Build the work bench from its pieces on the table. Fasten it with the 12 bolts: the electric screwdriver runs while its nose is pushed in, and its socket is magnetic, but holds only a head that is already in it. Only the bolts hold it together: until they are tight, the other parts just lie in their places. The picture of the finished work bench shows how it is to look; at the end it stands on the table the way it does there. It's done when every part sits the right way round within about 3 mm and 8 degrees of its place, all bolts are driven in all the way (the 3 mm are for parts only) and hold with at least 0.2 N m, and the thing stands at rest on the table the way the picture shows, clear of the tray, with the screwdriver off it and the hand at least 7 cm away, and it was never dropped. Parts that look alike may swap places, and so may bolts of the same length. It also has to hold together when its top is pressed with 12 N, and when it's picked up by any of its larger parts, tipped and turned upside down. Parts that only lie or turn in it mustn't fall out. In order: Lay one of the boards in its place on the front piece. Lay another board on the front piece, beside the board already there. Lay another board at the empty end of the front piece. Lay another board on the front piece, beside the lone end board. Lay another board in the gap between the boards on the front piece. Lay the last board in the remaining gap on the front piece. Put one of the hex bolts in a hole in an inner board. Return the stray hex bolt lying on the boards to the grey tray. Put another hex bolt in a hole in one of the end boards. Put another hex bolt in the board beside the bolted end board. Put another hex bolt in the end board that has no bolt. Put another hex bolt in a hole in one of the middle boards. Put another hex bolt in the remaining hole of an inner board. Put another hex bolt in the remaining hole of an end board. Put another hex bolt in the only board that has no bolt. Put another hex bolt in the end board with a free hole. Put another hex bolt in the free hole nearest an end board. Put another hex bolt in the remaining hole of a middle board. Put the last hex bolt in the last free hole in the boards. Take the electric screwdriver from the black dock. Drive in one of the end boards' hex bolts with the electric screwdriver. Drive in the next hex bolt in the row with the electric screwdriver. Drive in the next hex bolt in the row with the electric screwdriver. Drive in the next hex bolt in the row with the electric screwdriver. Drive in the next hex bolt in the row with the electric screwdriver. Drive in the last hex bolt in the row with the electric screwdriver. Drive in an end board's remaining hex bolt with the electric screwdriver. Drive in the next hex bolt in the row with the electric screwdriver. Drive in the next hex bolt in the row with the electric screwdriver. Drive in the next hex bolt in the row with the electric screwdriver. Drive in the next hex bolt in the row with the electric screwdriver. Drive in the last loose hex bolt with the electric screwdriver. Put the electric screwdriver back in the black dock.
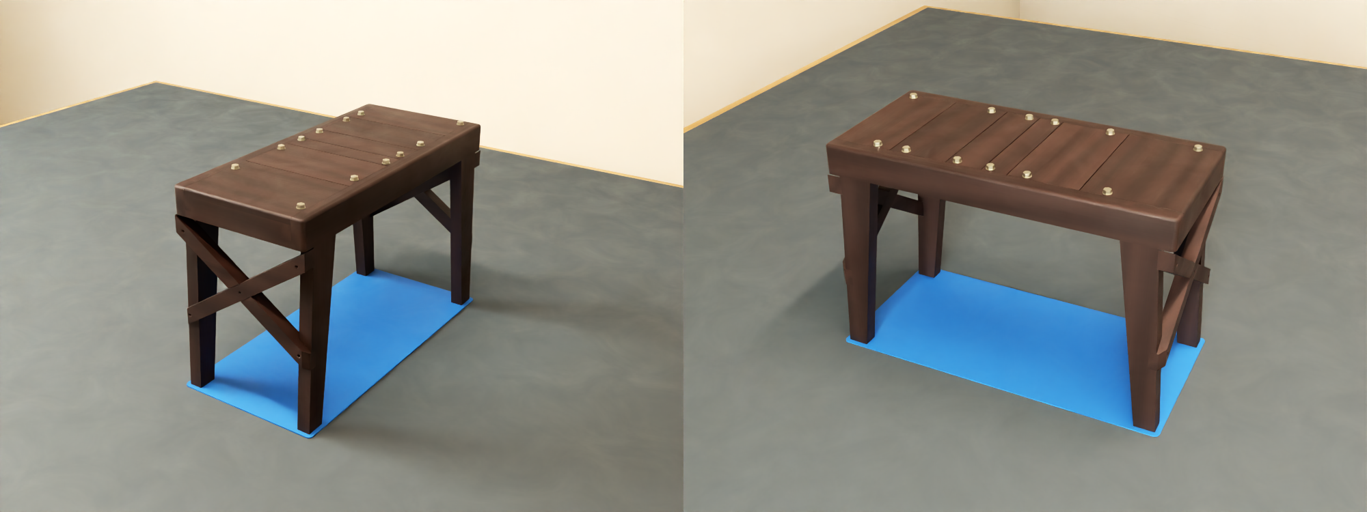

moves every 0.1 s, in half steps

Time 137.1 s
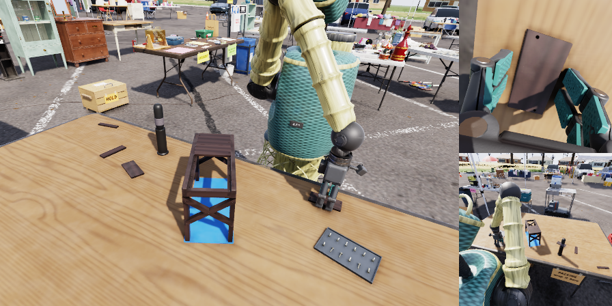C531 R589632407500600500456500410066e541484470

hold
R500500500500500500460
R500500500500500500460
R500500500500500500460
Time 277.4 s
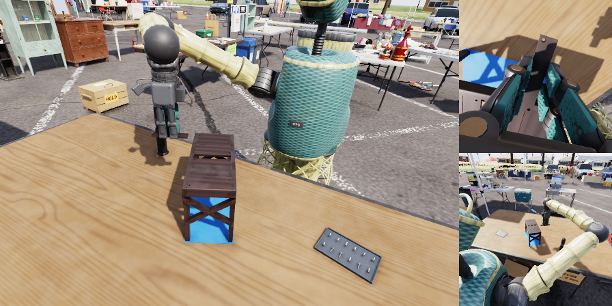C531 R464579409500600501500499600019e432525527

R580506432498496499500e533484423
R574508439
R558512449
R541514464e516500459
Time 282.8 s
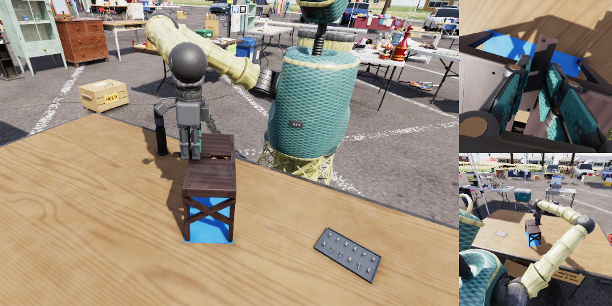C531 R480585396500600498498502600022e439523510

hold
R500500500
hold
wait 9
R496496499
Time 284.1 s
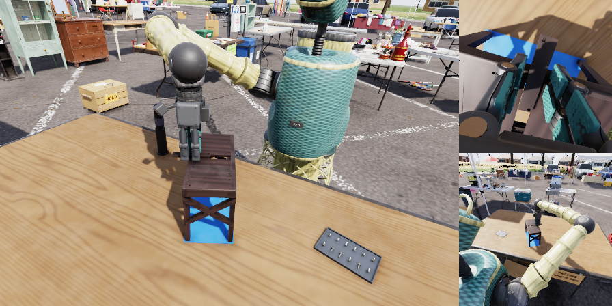C531 R480585396500600499498501600033e439523510

R490492499501500496500
R479488501503500487500
R469490500502500478500
R464498499501500467500e470548514
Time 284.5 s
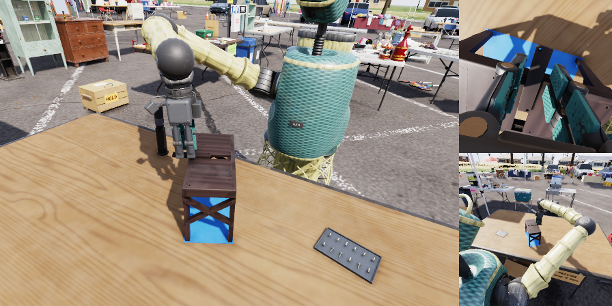C531 R476583396509600500499500600033e437526512

R463506501502500457500
R466512500501500452500
R472514500500500450500
R480514499500500450500
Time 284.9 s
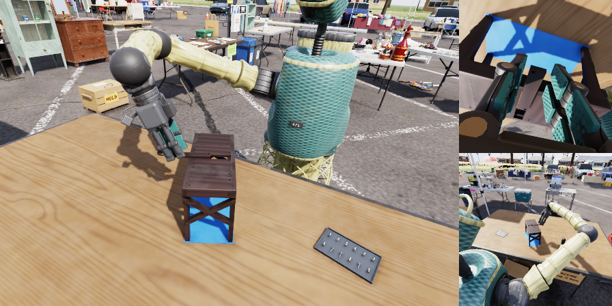C531 R468585396542591501498500600033e430539515

R488514498501500449500
R496516499501500449500e477574502
R502518501501500449500
R504518501500500448500
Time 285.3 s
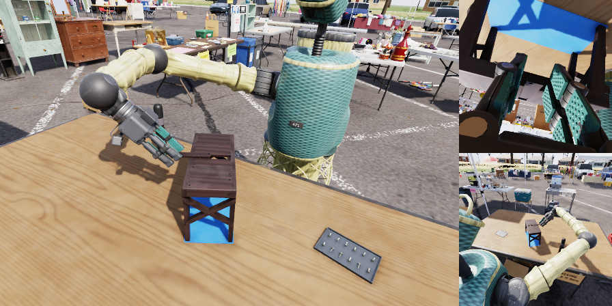C531 R467589396572569502498500600033e426553515

R507514501500500448500
R507514501502500447500
R508516499502500447500
R507518498501500449500
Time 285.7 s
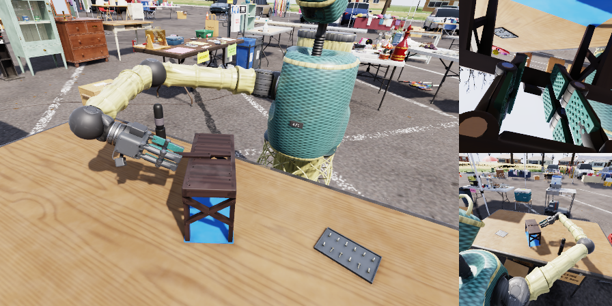C531 R468592396593537502498500600033e423568515

R506514499501500452500
R504512501501500459500
R504510501500500466500
R506508499499500476500
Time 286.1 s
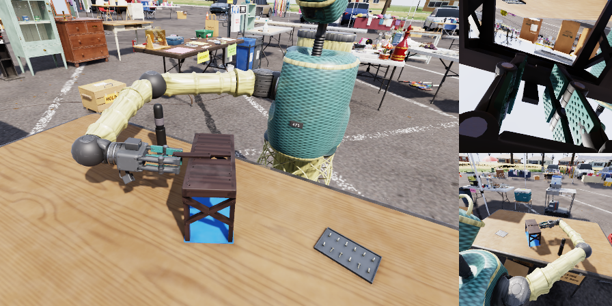C531 R468595396600507502498500600033e422579514

R506504499502500486500
R504500501501500493500
hold
hold
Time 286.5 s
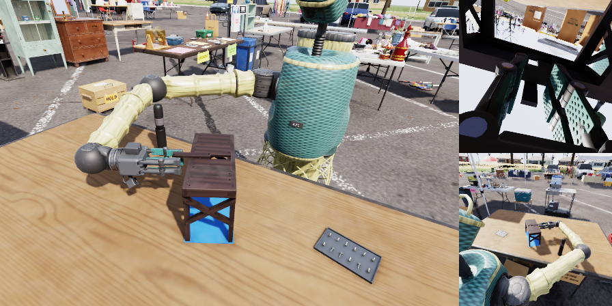C531 R468595396600500502498500600033e422582514

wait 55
R501500498
R501500498500500500467
hold
hold
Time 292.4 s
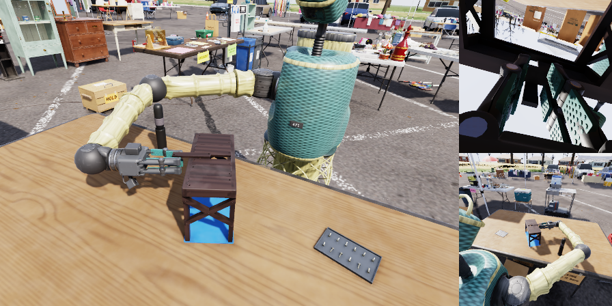C531 R469596395600500502498500600019e422582514

hold
hold
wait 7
R502496501
R503486500
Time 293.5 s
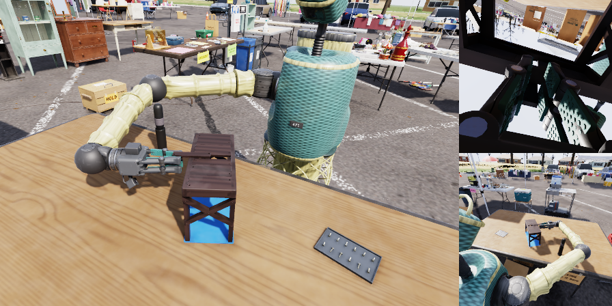C531 R469595396600500502498500600019e422582514

R507472501507500501500
R516458503520500501500e498484506
R523454506534500500500
R529460512550500500500
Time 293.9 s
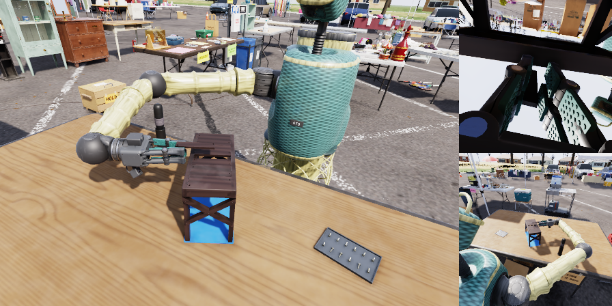C531 R472587396600500502498481598019e422578515

R534468513562500500500
R532470511567500501500
R532474511568498500500
R534478513569498498500
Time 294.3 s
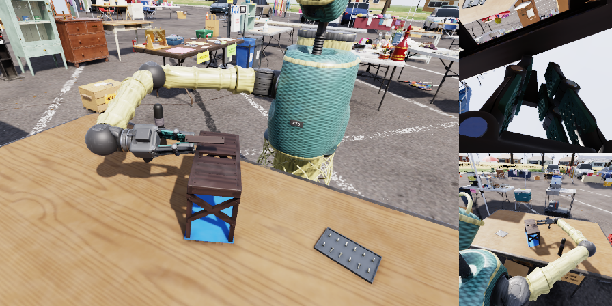C531 R479581399600500502498436577019e422570518

R522486508570500501500
R513490506568500502500
R510490503567500501500
R509494502567500501500
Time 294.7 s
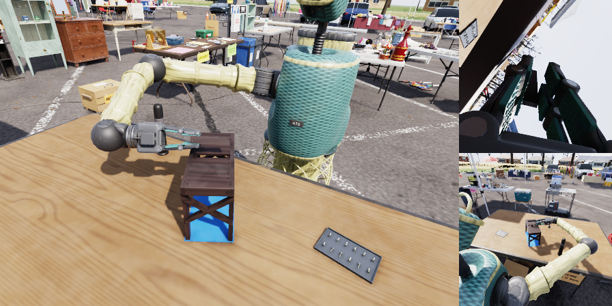C531 R481579400600500501499406535019e422562519

R504496501568500502500e507474498
R502496501568498502500
R502496501567500501500
R503496500567500501500
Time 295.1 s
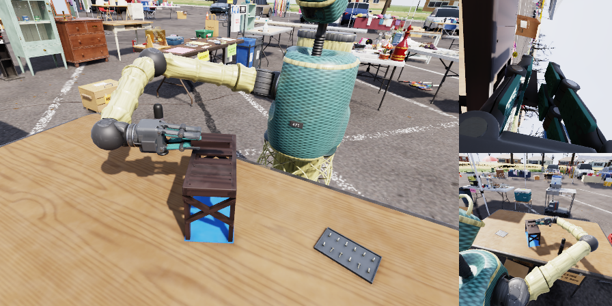C531 R482578401600500501500401485019e424556518

R506498499568500502500
R504500495568500502500
R504500495568502502500
R502500494568502502500
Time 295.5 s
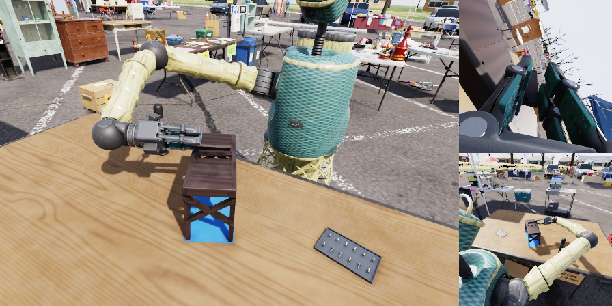C531 R482578400600501501501422437019e426549516

R504502493567502504500
R503502490567502504500
R503502490567502504500e517472480
R505504488566500505500
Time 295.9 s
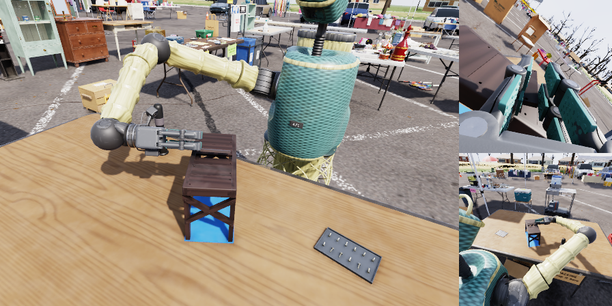C531 R482579398600504501502462407019e430541513

R503504490559500505500
R503502490550502503500
R502500494539502504500
R501500496524500502500
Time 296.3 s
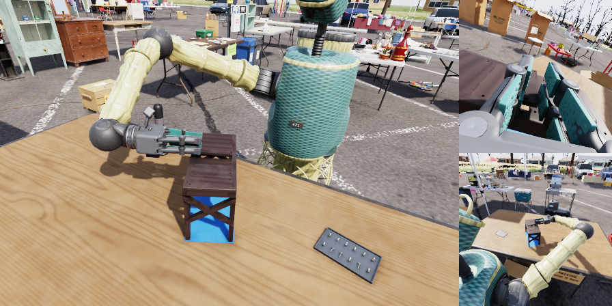C531 R483579396600506502502496400019e434536508

R501500498514500502500
hold
R503500500
hold
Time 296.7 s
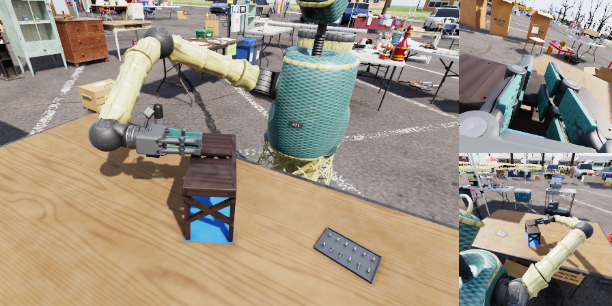C531 R483580396600506502502500400019e435535508

hold
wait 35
R500502500501500498500
R500506500
R500508500500502497500
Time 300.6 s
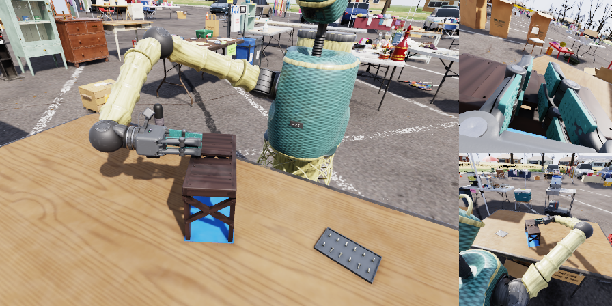C531 R483580396600506502502500400019e435536507

R500510500
R502510501
R501508498
hold
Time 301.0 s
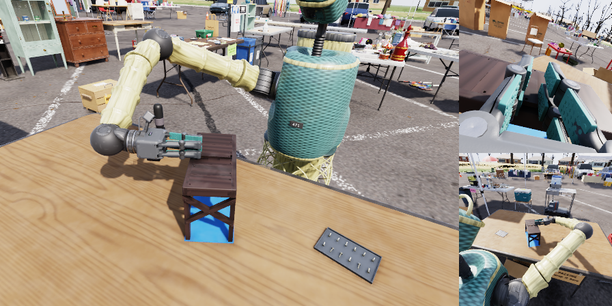C531 R483582396600504501501500400019e434537507

hold
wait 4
R504500501
R506500499
R506500499
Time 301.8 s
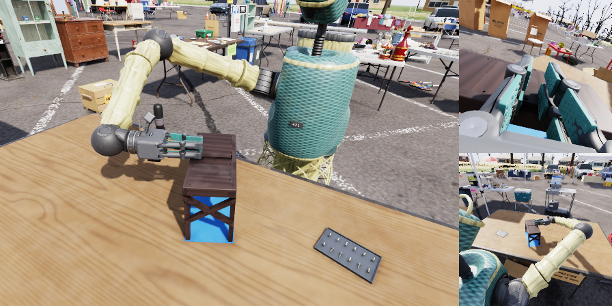C531 R483583396600504501501500400019e434537507

hold
R502502501
R500502500500500497500
R500504500
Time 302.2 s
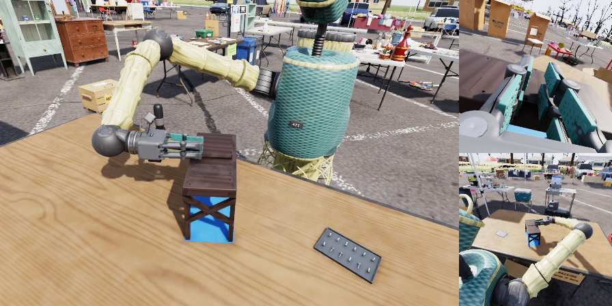C531 R483583396600504501501500400019e434537507

R500504500500500497500
R500504500500500497500
R500506500
R500506500501500498500
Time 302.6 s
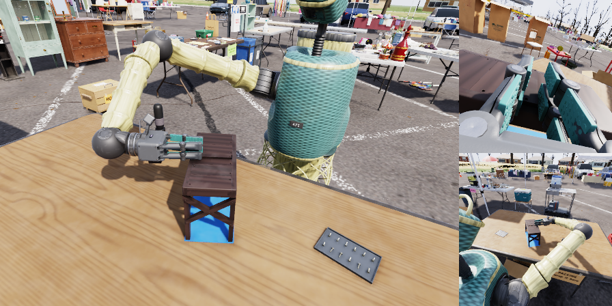C531 R483583396600501501501500400019e434538507

hold
hold
hold
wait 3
R501506498500500500515
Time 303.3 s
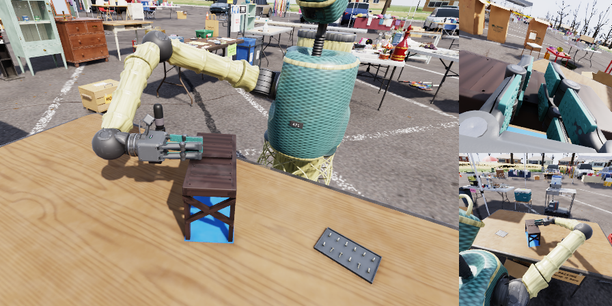C531 R483583396600501501501500400019e433539507

R501506498500500500509
hold
hold
hold
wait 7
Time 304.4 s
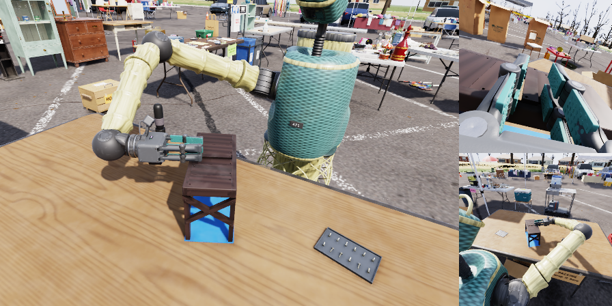C531 R483584396600500501501500400028e433539506

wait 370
R502494501
R502486501
R507470501501500506500
R513460500500500513507
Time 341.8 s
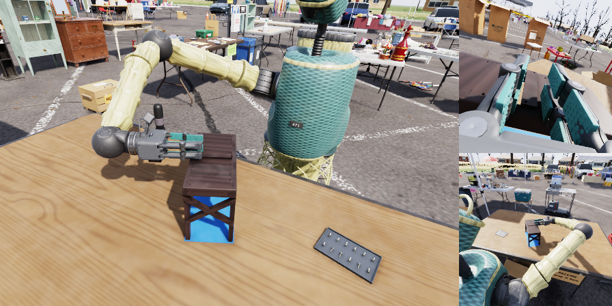C531 R483581396600502501501500400028e434537507

R523466501499500533500
R528486500499500551500
R531496500499500564500e552400507
R527500499499500570500
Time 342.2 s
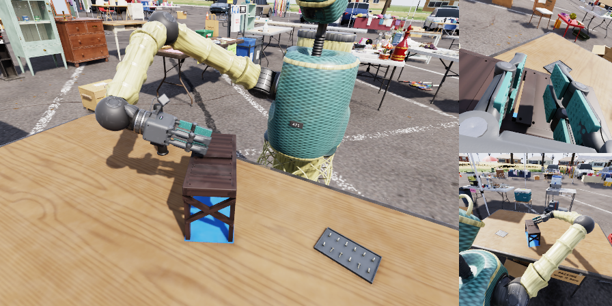C531 R488577396596528501501500400035e442520510

R521500499501500571500
R521498499501500571500
R521496499501498571500
R518494500501498571500e617388494
